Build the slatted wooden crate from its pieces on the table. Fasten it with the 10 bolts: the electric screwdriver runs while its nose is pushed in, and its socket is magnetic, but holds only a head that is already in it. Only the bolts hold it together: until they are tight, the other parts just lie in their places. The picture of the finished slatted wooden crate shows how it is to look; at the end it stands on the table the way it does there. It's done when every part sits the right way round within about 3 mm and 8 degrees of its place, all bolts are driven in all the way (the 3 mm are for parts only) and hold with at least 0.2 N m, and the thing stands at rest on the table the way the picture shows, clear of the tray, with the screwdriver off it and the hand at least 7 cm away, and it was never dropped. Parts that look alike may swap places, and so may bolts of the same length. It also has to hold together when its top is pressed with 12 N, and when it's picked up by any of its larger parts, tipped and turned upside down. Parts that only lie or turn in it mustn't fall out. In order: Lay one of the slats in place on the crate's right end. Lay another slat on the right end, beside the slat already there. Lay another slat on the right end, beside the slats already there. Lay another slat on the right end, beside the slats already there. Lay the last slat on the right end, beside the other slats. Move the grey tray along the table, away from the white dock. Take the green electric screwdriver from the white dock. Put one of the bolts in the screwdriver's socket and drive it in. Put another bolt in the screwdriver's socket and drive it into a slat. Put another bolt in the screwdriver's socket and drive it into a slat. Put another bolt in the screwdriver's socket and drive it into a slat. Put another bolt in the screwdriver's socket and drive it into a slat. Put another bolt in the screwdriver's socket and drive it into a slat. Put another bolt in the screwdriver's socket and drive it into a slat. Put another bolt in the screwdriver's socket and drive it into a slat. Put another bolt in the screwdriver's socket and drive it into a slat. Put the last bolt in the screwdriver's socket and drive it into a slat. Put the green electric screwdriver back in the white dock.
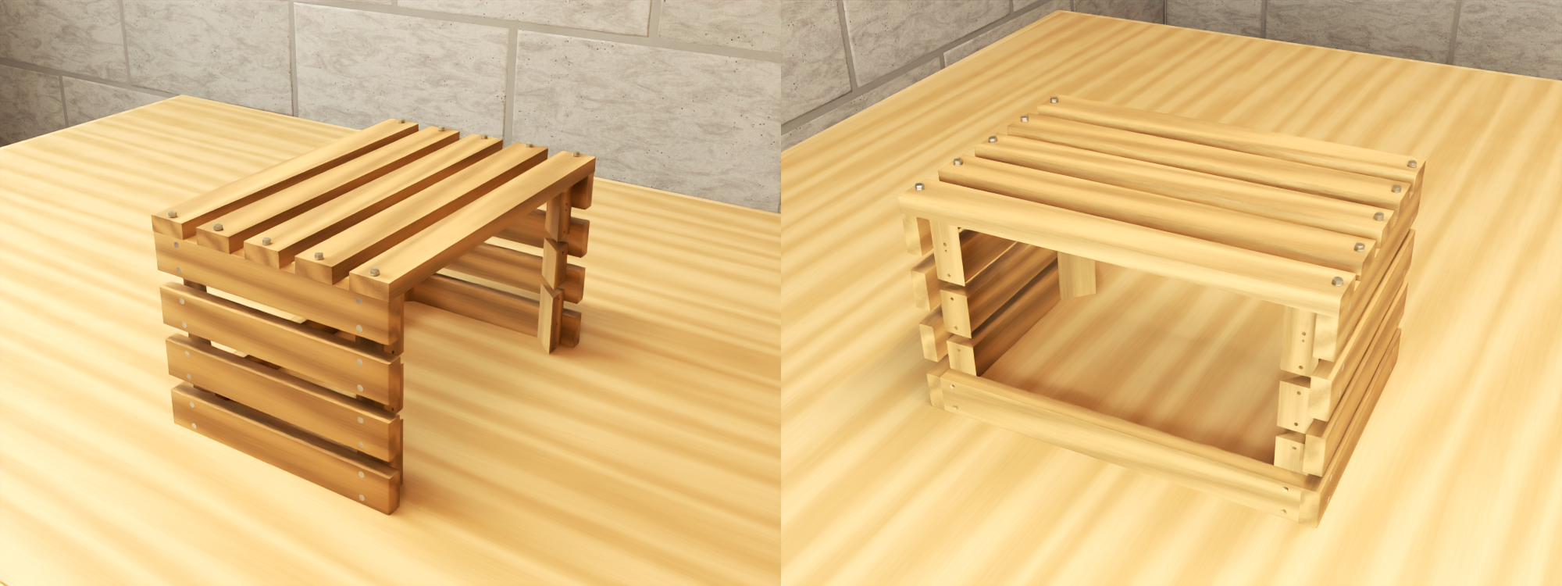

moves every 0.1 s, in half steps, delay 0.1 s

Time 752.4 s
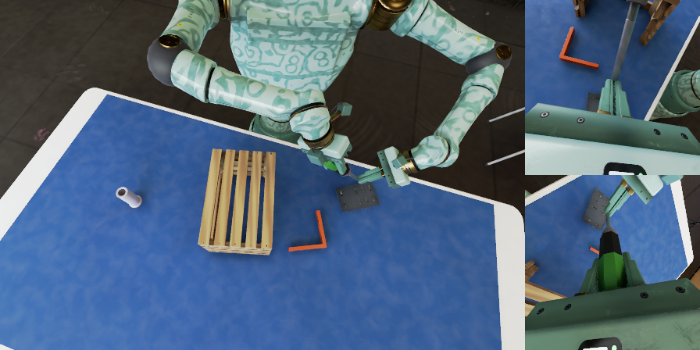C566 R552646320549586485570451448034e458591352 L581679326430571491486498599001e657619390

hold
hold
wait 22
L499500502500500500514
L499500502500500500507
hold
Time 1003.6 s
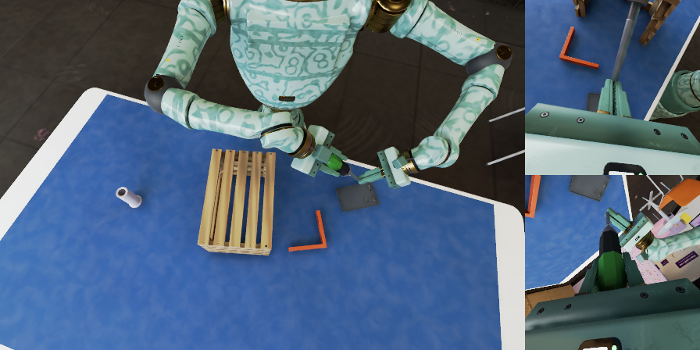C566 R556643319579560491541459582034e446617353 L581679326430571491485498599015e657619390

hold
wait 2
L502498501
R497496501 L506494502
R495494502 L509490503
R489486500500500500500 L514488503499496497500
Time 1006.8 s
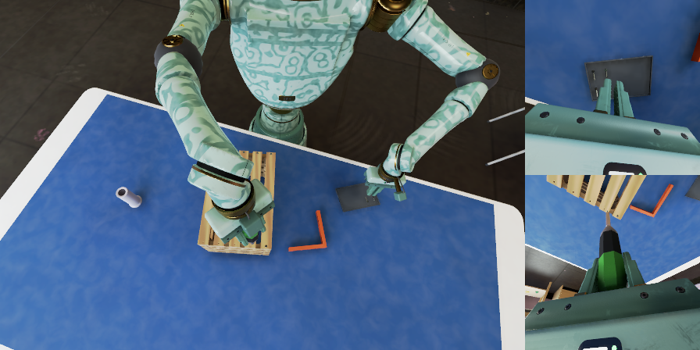C566 R500629271518596477578500562034e462591351 L604709323498599488400499503007e649625380

R499500502 L509526505513470500500
R499498502499500502500 L509530505513476500500
L507530505508482501500
L504530501504488500500
L502526501502494501500
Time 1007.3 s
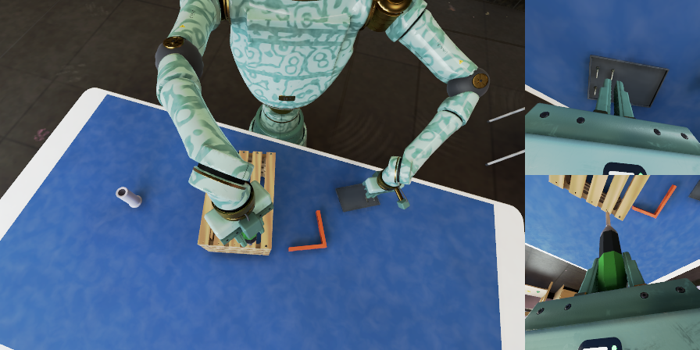C566 R500630271517596477578501562034e462591351 L606717324500600499402499479007e645629377

L500518500
L499510502
hold
hold
hold
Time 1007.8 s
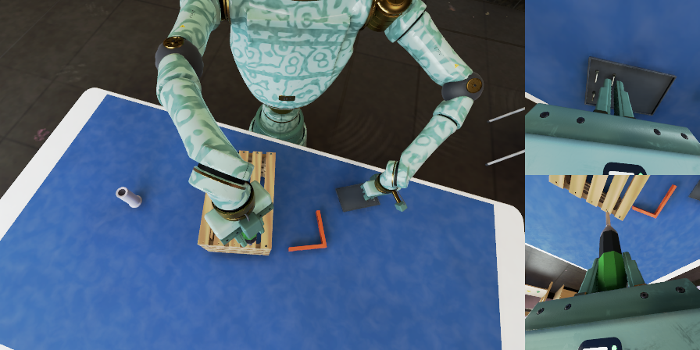C566 R500630271517596477578501562034e462591351 L606721324499600499402499478007e644631377

hold
hold
hold
hold
hold
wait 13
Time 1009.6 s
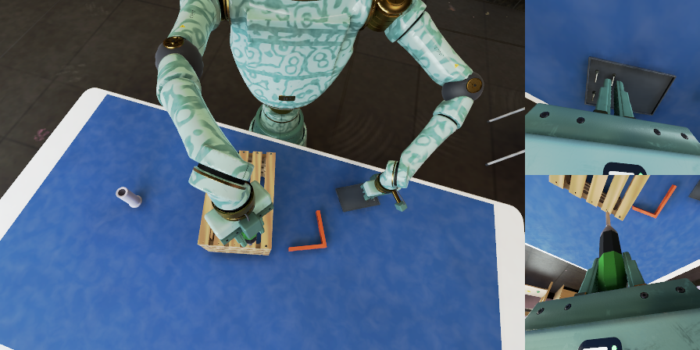C566 R500630271517596477578501562034e462591351 L606721324499600499402499478007e644631377

hold
hold
hold
hold
hold
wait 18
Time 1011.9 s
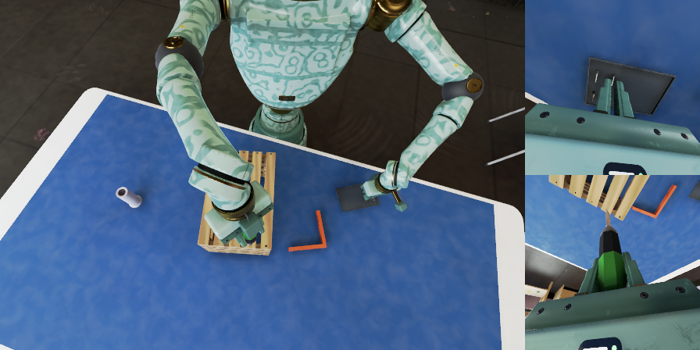C566 R500630271517596477578501562034e462591351 L606721324499600499402499478007e644631377

hold
hold
hold
hold
hold
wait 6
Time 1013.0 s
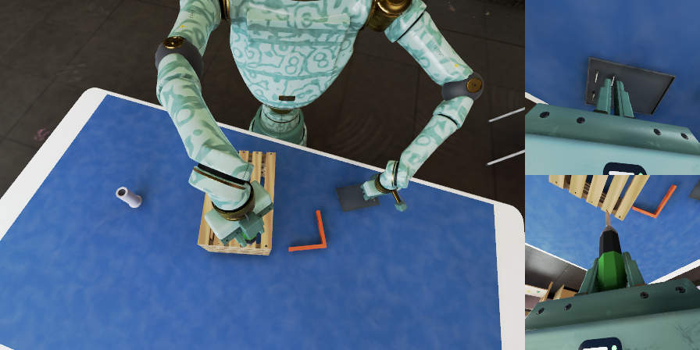C566 R500630271517596477578501562034e462591351 L606721324499600499402499478007e644631377

hold
hold
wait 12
R499498502
R497500501
R497504501
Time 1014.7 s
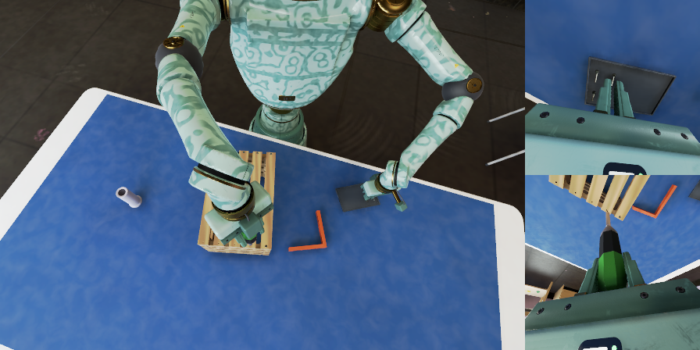C566 R500631271517596477578501562034e462591351 L606721324499600499402499478007e644631377

R499506502
R499506502
R499504502
hold
hold
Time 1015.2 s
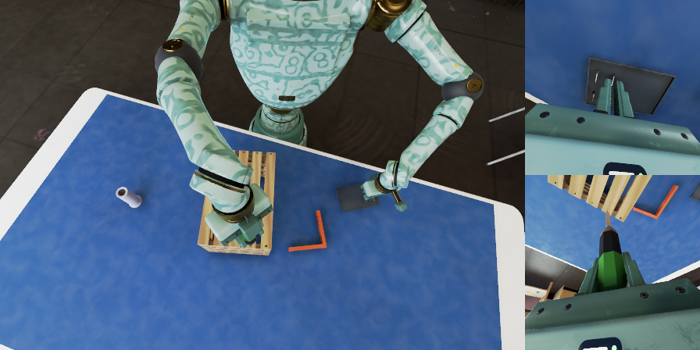C566 R500633271517596477578501562034e462592351 L606721324499600499402499478007e644631377

hold
hold
hold
hold
hold
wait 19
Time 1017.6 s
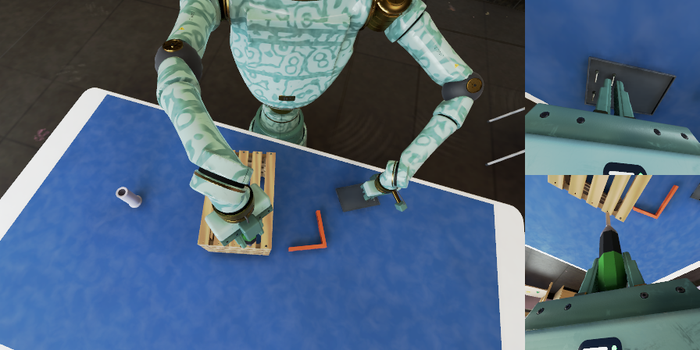C566 R500633271517596477578501562034e462592351 L606721324499600499402499478007e644631377

hold
hold
hold
hold
hold
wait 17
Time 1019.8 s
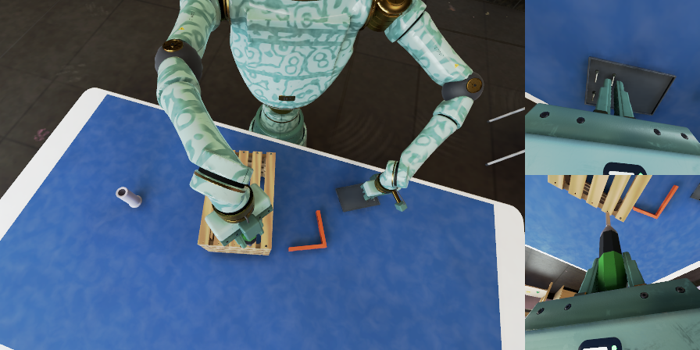C566 R500633271517596477578501562034e462592351 L606721324499600499402499478007e644631377

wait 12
R501498503 L501502503
R501502503 L501506503
R499504502 L500510500
R499506502 L499512502
R499506504 L499512502
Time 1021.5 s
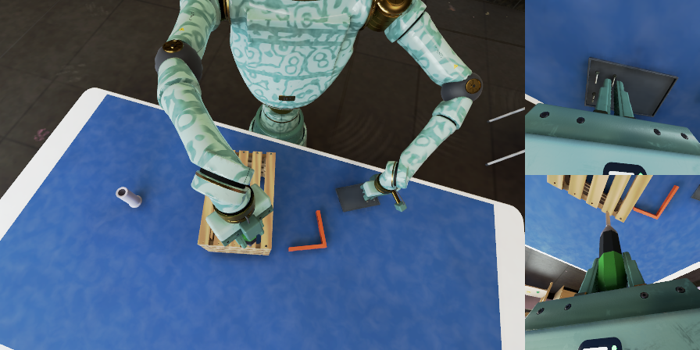C566 R500634271517596477578501562034e461593351 L606722324499600499402499478007e644632377

R499506504 L501510503
R499506502 L500506500
R501506503 L500504500500500500493
R501506503
R500508500
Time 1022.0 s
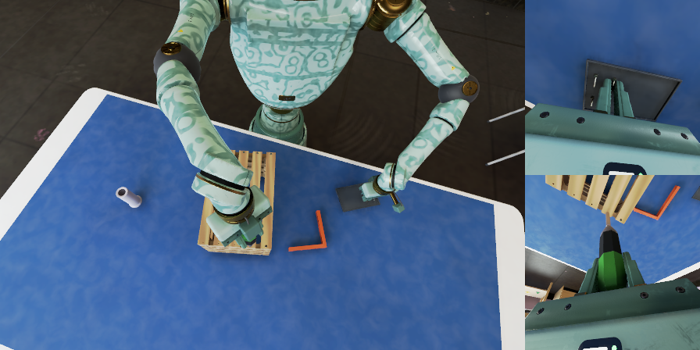C566 R500636271517596477578501562034e460594351 L606724324499600499402499478007e643633377

R500508500
hold
hold
R500506500
L500498500
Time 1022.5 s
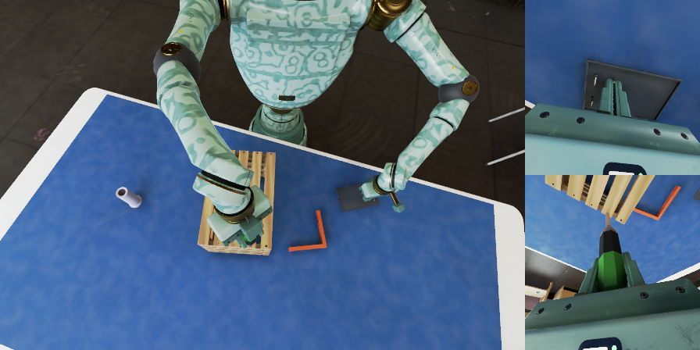C566 R500636271517596477578501562034e460594351 L606724324499600499402499478001e643633377

L500492500
L500480500
R499506502 L498468499498502499500
L496466500496508499500
L492468499492518499500
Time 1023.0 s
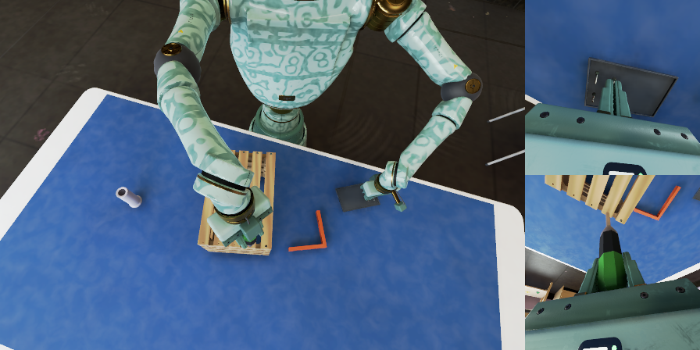C566 R500637271517596477578502562034e460594351 L606720324500600498402499479001e645630377

R500506500 L491470497488528498500
L486472497485532499500
R500506500 L484472496485534501500
L484472496484534503500
R500506500 L486474497484534503500
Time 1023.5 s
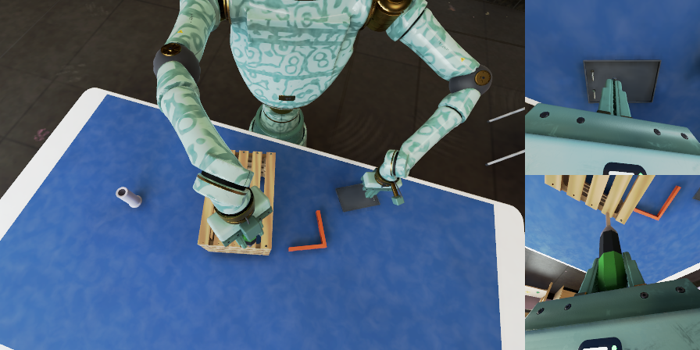C566 R500637271517596477578501562034e460595351 L603712323498599486400499507001e649626380

L484474496484534503500e515482512
R500506500 L484472498483534504500
L482472497485534505500
L482472497485534507500
L482472497486534508500
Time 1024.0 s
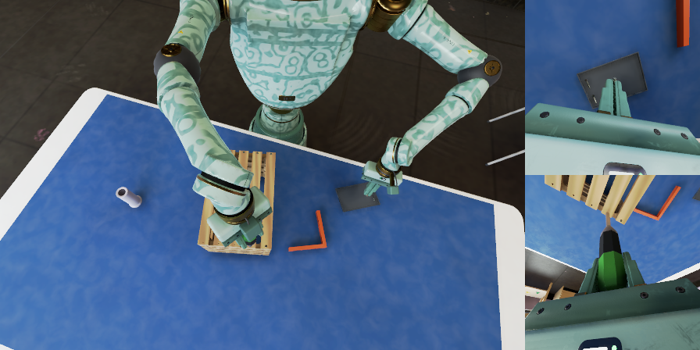C566 R500637271517596477578501562034e460595351 L598704323488596474408499538001e653622385

R500506500 L483472500486532508500
L481472499486534510500
L481472499488534510500
R500508500 L481472499488534510500
L481472499489534513500
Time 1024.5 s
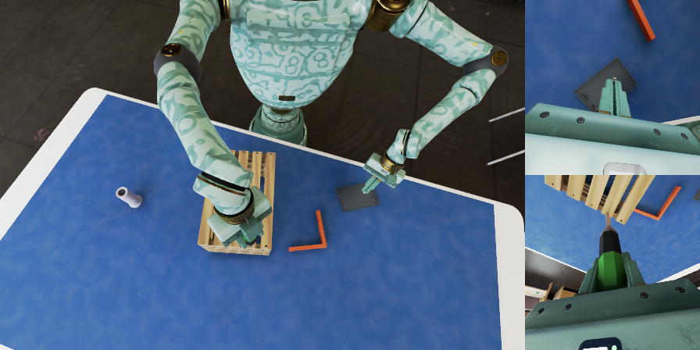C566 R500637271517596477578501562034e460595351 L592696323471590468424499565001e656620389

L480472501489534513500
L480472501491534514500
L480472503491534514500
L480470503491534514500
L482470504493534514500
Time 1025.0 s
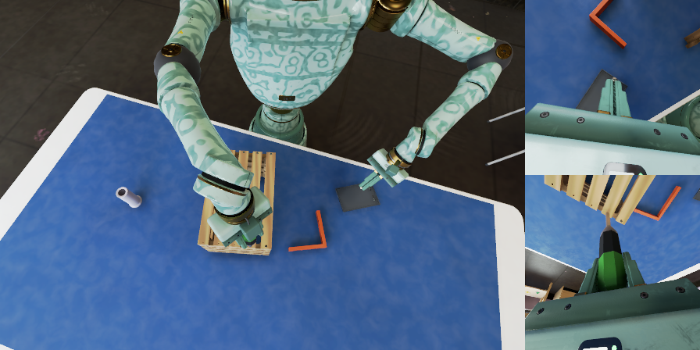C566 R500637271517596477578501562034e460595351 L587689324451583472449498586001e658618392

R500506500 L482470504494534515500
L480470503494534517500
R500508500 L482474504496534516500
L485476505497530514500
Re497496501 L490482505497522509500
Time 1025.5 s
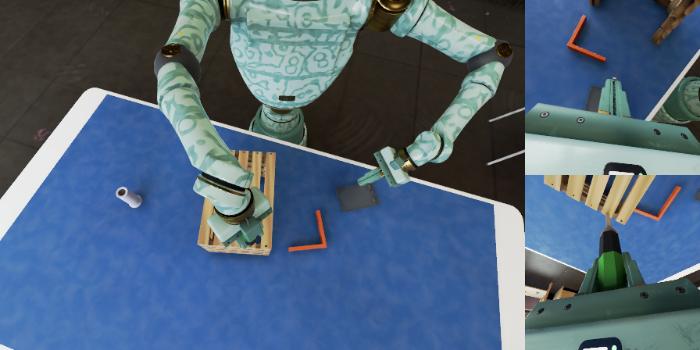C566 R500638271517596477578501562034e460595351 L582681325433573487478497597001e657619391

L493492502498512506500e496496492
R499506502 L496496500
hold
hold
hold
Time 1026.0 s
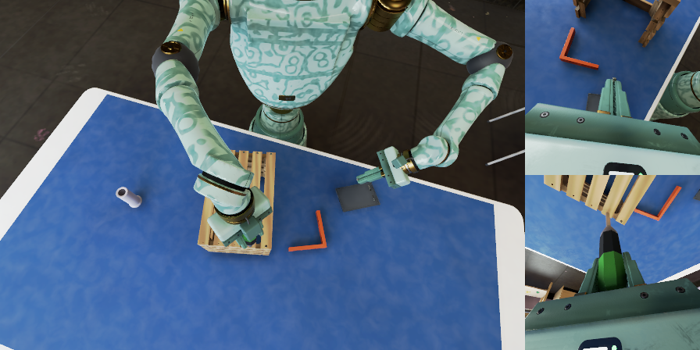C566 R500638271517596477578501562034e460594351 L581679326430571491485498599001e657618390

hold
hold
hold
R500508500 L500500500
hold
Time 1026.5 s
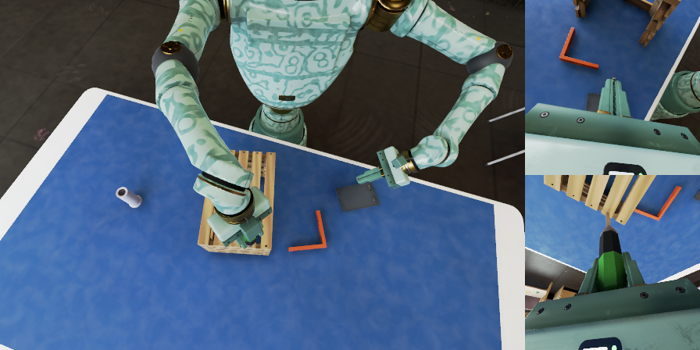C566 R500638271517596477578501562034e460594351 L581679326430571491485498599001e657618390

hold
hold
hold
hold
hold
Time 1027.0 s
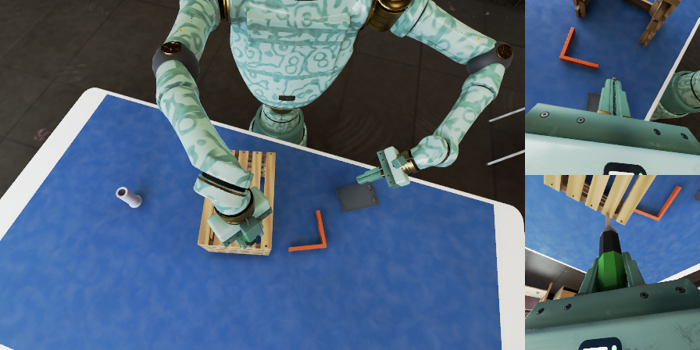C566 R500638271517596477578501563034e460594351 L581679326430571491485498599001e657618390

hold
hold
R500504500
R500502500
R500496500
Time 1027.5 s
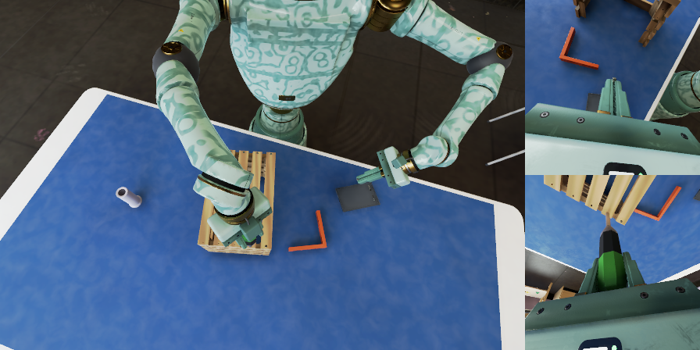C566 R500638271517596477578501562034e460594351 L581679326430571491485498599001e657618390

R499490502
R499478502
R499462502
R501454503
R502458501
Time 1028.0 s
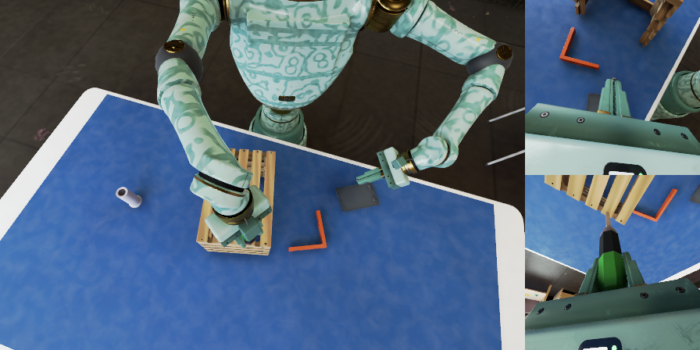C566 R500632271517596478578501562034e462591351 L581679326430571491485498599001e657618390

R497476501
hold
hold
hold
hold
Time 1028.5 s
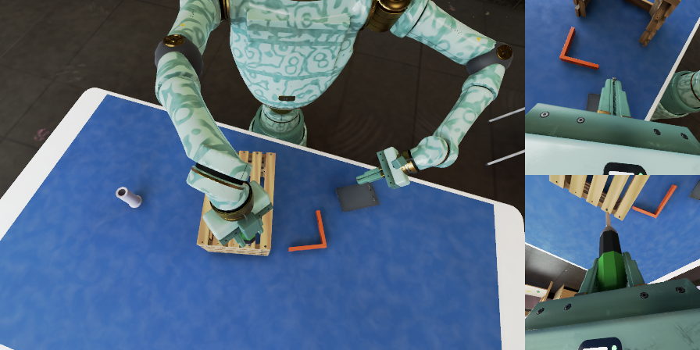C566 R499629271517596477578501562034e462590351 L581679326430571491485498599001e657618390

hold
hold
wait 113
R502496505501500498500
R509496510501502496500
R518498520503502493500
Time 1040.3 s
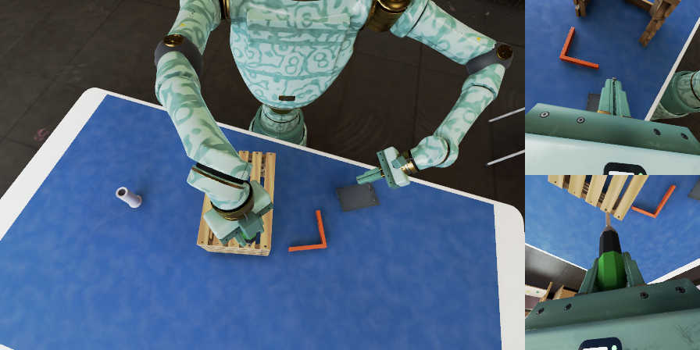C566 R500630272518596478579500562034e462590351 L581679326430571491485498599001e657618390

R531500531504504489500
R538500540506504485500
R545500546507506481500
R546500549507506481500
R548502550507506481500
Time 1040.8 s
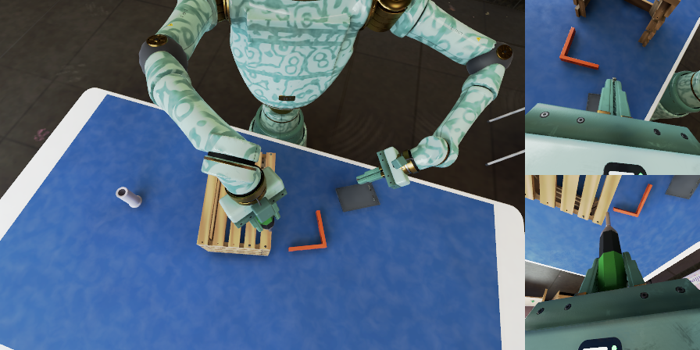C566 R511631282530593481581486557034e452591352 L581679326430571491485498599001e657618390

R548502550507504481500
R548500548505504481500
R548500548505506481500
R548502548506506479500
R546502547506506479500e482508504
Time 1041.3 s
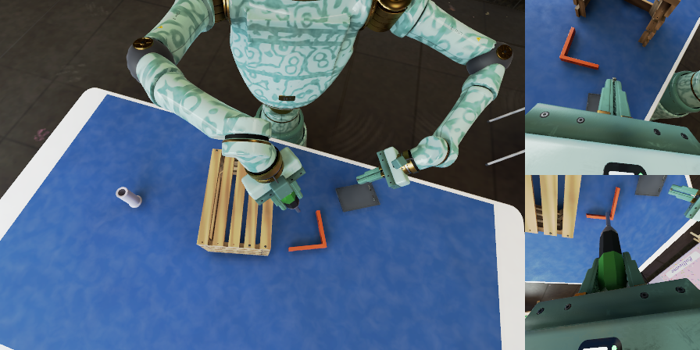C566 R524632294545588483580469552034e446594354 L581679326430571491485498599001e657618390

R546502547505506481500
R546502547505506481500
R547502545505504481500
R545500545505504481500
R545500546503506480500
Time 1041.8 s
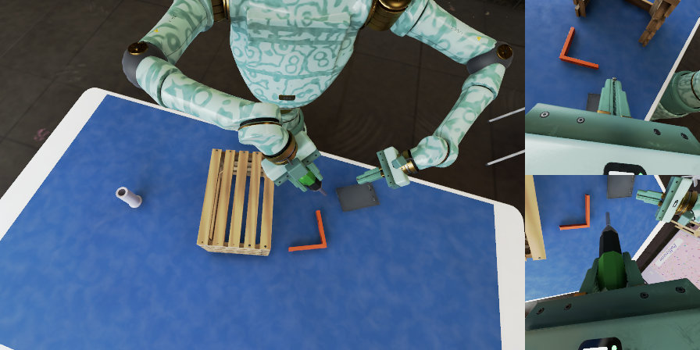C566 R537634306559579483575453546034e443598354 L581679326430571491485498599001e657618390

R545500546503506480500
R543502544504504482500
R542506537504504484500
R539514527502502488500
R529516519501502492500
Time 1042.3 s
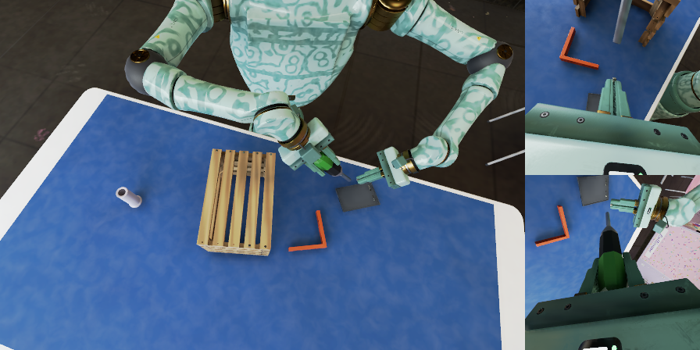C566 R548637316569570482570441541034e443602354 L581679326430571491485498599001e657618390

R519514511e510504495
R511508506
R504502501
hold
hold
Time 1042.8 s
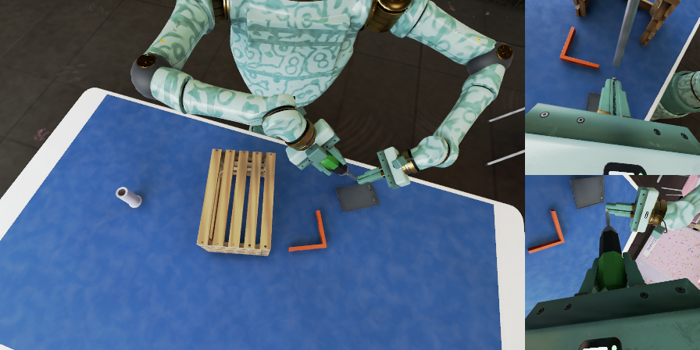C566 R551639317570569482569440541034e445603353 L581679326430571491485498599001e657618390

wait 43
R501498503
R505502504
R506508507
R506510507
R507510505
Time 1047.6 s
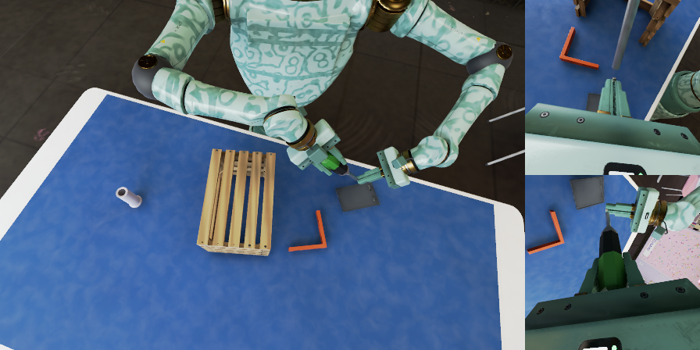C566 R552641317570569482569441541034e446603353 L581679326430571491485498599001e657618390

R507508505
R507506505 L501498503
R508504501
R506502500
R500498504
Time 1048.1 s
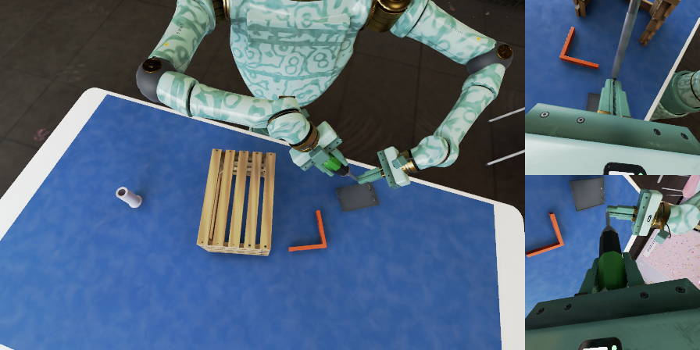C566 R554644317570569482569441541034e448605352 L581679326430571491485498599001e657618390

R499498508
R498496510
R498498506
R498498499
R498500495503498499500
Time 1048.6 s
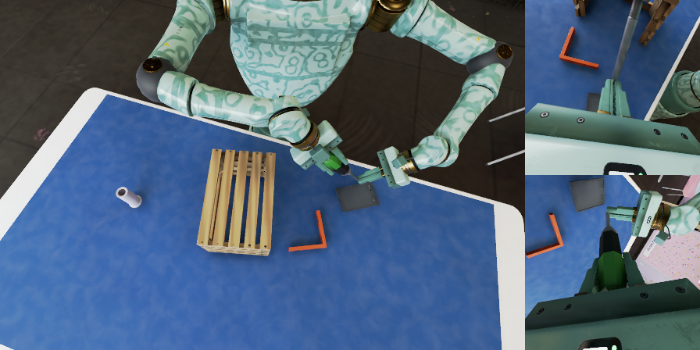C566 R554644319570569481569440541034e447605352 L581679326430571491485498599001e657618390

R498500495
R499498497
R501496503
R502494507
R503494510
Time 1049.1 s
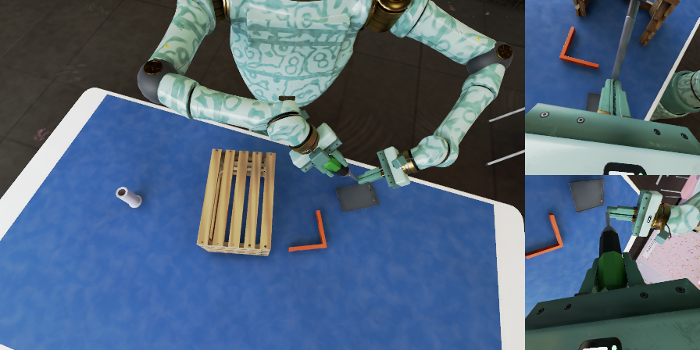C566 R554644318571569483569440541034e447605352 L581679326430571491485498599001e657618390

hold
R499498504
R496502500
R494504498 L498498499
hold
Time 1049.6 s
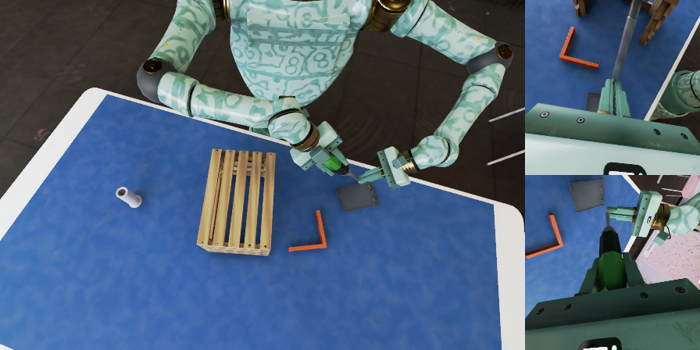C566 R554644318571568482568440541034e447606352 L581679326430571491485498599001e657618390

R501498503
R504496506
hold
hold
hold
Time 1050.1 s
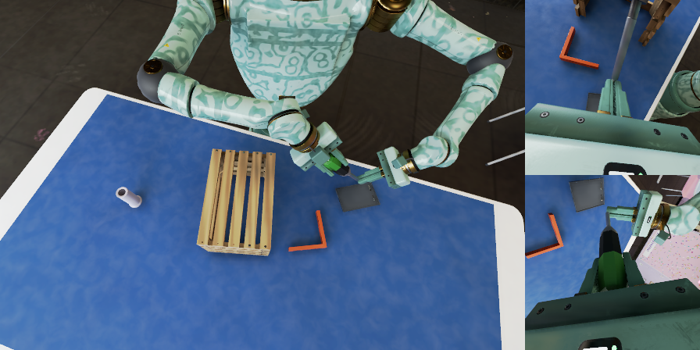C566 R554644318570569482569440541034e447605352 L581679326430571491485498599001e657618390

hold
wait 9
R499498502506506500500
R499498502515516501500
R499498504520522503500
R498498506522524504500
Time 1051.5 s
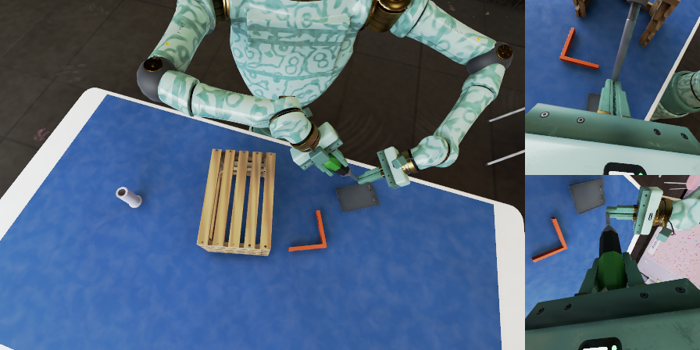C566 R554644318568571481573438529034e448603352 L581679326430571491485498599001e657618390

R497500503523524502500
R496500500521524501500
R496500499523524502500
R496498499522524504500
R497498501520524503500
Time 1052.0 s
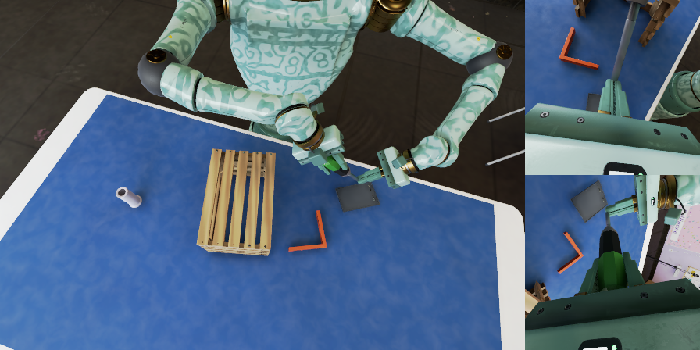C566 R553645318561577480578438498034e451598352 L581679326430571491485498599001e657618390

R499498504520524503500
R498496506520524503500
R498496506520524503500
R498496506521524501500
R497498503521524501500
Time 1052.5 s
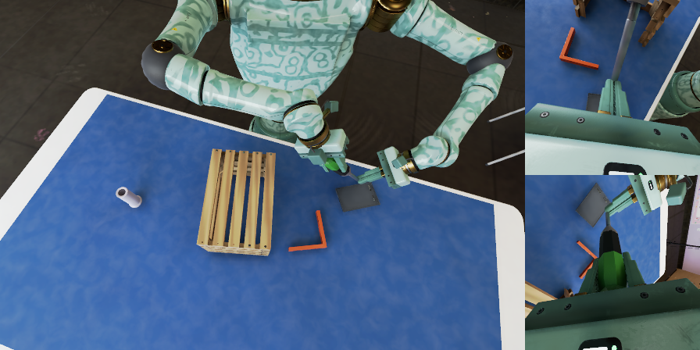C566 R552646319554582481576443469034e455592352 L581679326430571491485498599001e657618390

R495498502523524502500
R495498502523524502500
R497498503516518502500
hold
hold
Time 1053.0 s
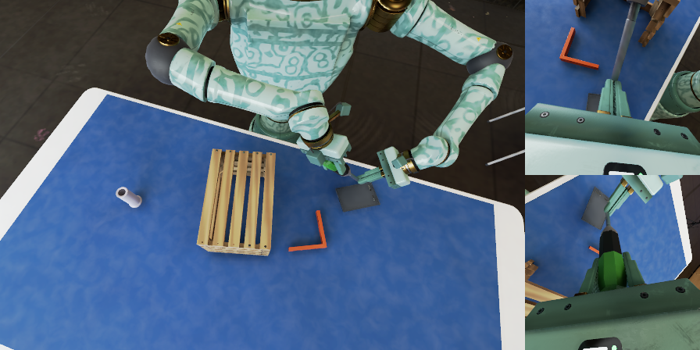C566 R552646319549586485570451448034e458590352 L581679326430571491485498599001e657618390

hold
hold
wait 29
L499500502500500500514
L499500502500500500507
R499496502501500498500
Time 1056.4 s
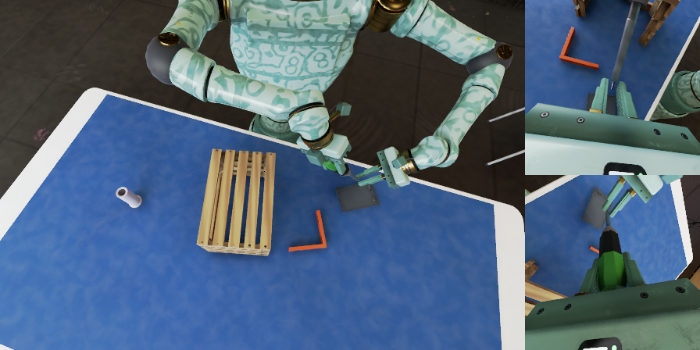C566 R552646319549586485570451448034e458590352 L581679326430571491485498599013e657618390

hold
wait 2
R499496502 L502496501
R497492501 L507492503
R493488502 L512488502501498498500
R485482499500500500500 L516488502501494496500
